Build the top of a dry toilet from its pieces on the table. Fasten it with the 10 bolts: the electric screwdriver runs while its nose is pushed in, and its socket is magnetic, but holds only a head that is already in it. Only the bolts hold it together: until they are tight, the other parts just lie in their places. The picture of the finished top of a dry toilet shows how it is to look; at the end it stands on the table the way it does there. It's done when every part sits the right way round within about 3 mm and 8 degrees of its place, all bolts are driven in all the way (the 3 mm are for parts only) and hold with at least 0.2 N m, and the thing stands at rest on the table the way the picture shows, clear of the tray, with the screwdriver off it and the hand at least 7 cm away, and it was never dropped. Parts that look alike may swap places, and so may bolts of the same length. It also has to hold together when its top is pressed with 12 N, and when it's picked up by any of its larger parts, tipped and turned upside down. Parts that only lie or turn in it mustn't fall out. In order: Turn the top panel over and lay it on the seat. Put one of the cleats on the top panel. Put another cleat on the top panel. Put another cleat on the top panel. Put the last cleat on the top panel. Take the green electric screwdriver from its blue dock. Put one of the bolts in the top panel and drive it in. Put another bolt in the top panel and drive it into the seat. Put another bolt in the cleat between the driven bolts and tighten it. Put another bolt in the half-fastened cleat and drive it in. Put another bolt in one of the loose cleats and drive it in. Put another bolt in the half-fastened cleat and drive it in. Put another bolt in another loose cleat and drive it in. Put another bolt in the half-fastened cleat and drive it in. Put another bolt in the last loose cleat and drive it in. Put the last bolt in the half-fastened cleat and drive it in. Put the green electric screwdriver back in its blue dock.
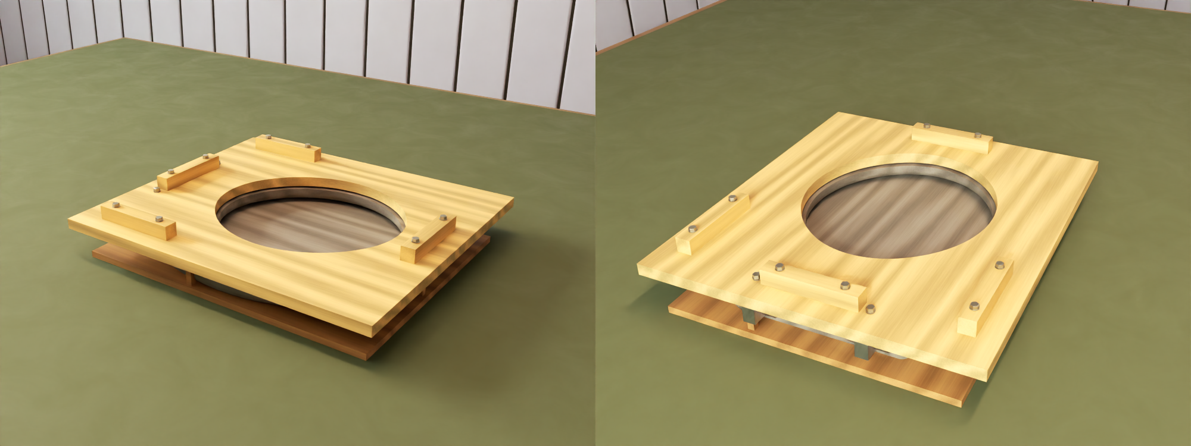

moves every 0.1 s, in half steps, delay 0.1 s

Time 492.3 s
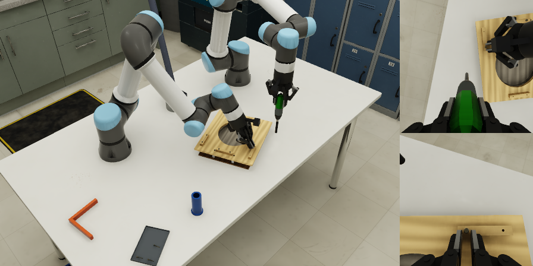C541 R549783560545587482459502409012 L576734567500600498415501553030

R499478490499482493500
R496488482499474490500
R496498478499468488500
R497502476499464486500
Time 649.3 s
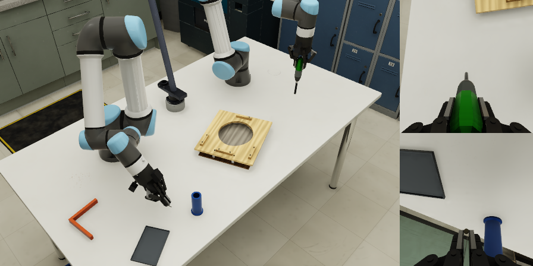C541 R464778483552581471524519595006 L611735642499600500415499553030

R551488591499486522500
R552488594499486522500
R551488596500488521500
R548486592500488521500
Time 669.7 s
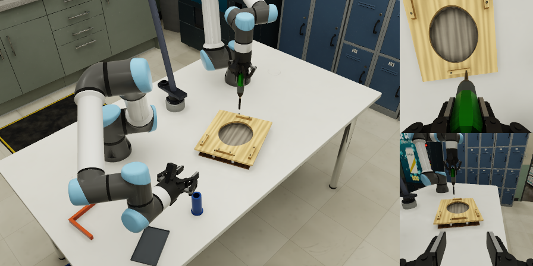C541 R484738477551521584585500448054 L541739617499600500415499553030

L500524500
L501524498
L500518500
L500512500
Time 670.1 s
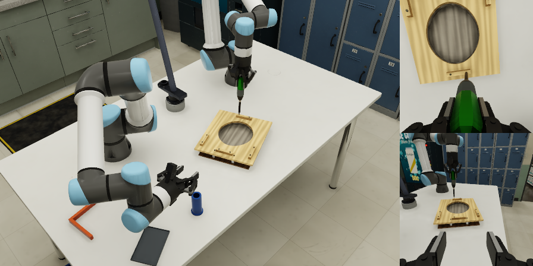C541 R484738477551521584585500448054 L541744617499600500415499553030

L500508500
L499508502
L499510502
L499512502
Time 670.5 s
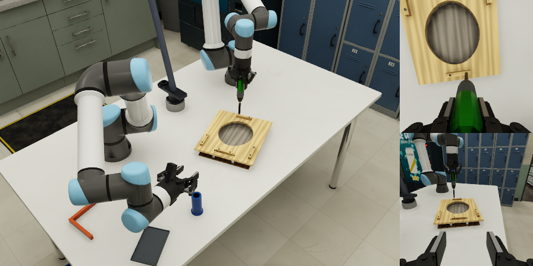C541 R484738477551521584585500448054 L541746617499600500415499553030

hold
hold
hold
hold
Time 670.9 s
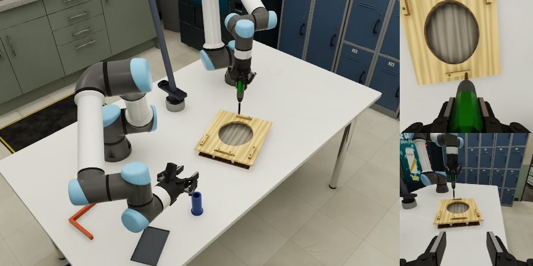C541 R484738477551521584585500448054 L541746617499600500415499553030

hold
hold
L501506503
hold
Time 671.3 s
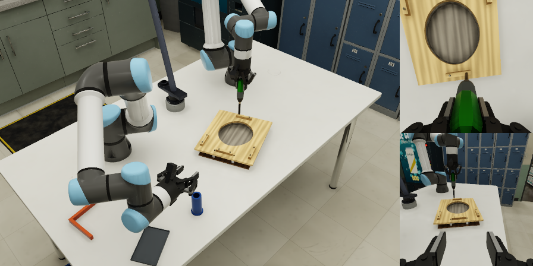C541 R484738477551521584585500448054 L541746618499600500415499553030

L502506501
hold
L500506500
hold
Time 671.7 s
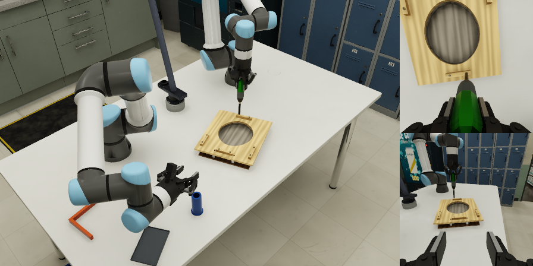C541 R484738477551521584585500448054 L541747618498600500415499553030

hold
L499506502
hold
hold
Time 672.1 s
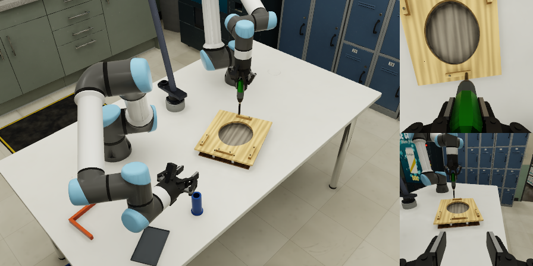C541 R484738477551521584585500448054 L541747618499600500415499553030

hold
L500506500
hold
hold
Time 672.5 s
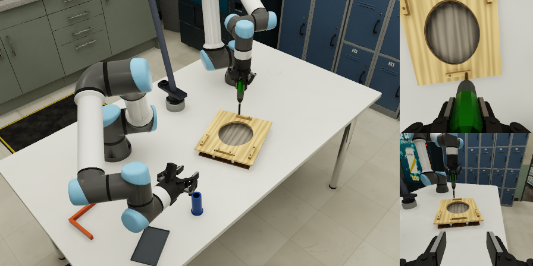C541 R484738477551521584585500448054 L541747617499600500415499553030

L499506502
hold
hold
hold
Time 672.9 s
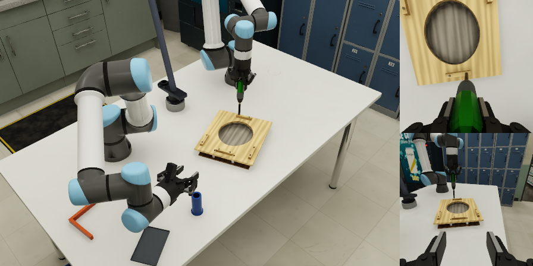C541 R484738477551521584585500448054 L541747618499600500415499553030

L500506500
hold
hold
L499504502
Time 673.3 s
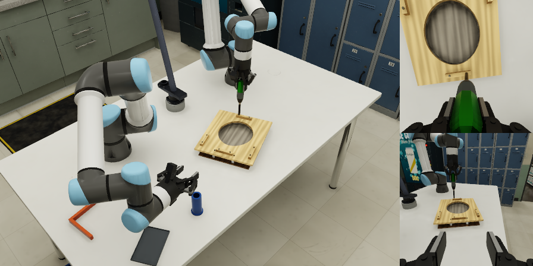C541 R484738477551521584585500448054 L541747617499600500415499553030

hold
hold
hold
hold
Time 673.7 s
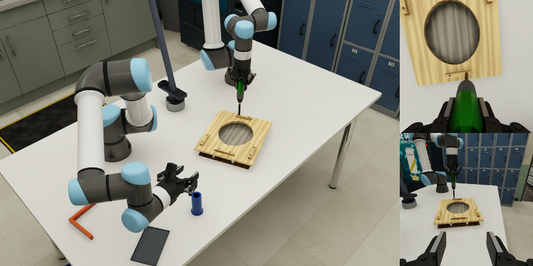C541 R484738477551521584585500448054 L541747617499600500415499553030

hold
hold
hold
hold
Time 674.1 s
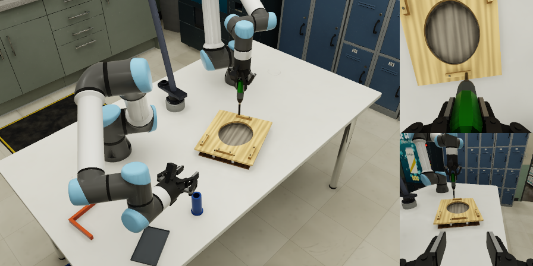C541 R484738477551521584585500448054 L541747617499600500415499553030

L499506502
hold
hold
hold
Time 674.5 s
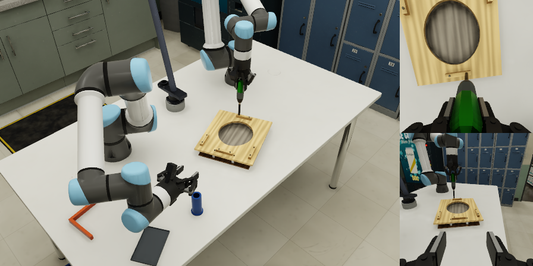C541 R484738477551521584585500448054 L541747618499600500415499553030

L500506500
L502506501
L501506503
L501506503
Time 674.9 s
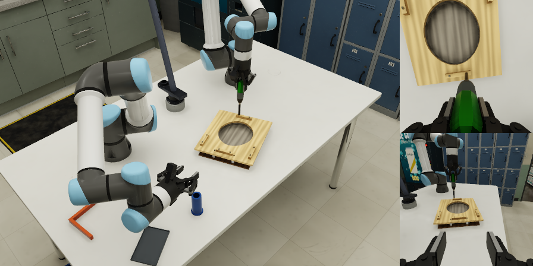C541 R484738477551521584585500448054 L541748618498600500415499553030

hold
L499506502
L499506502
hold
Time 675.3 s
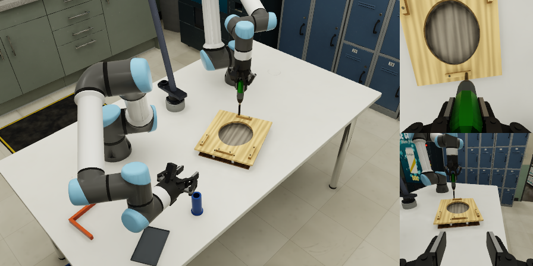C541 R484738477551521584585500448054 L541748618499600499415499553030

hold
hold
hold
hold
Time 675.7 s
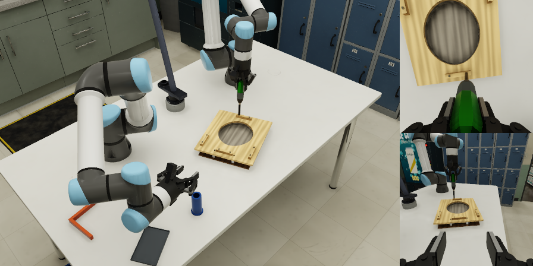C541 R484738477551521584585500448054 L541748618499600499415499553030

hold
L500504500
hold
hold
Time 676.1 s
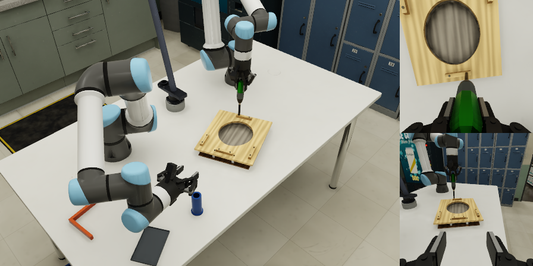C541 R484738477551521584585500448054 L541748617499600500415499552030

L499506502
hold
hold
hold
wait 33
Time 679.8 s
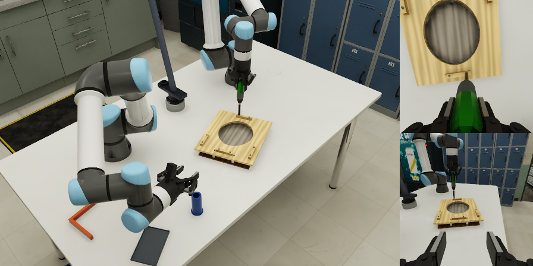C541 R484738477551521584585500448054 L541748618499600500415499553030

hold
hold
hold
hold
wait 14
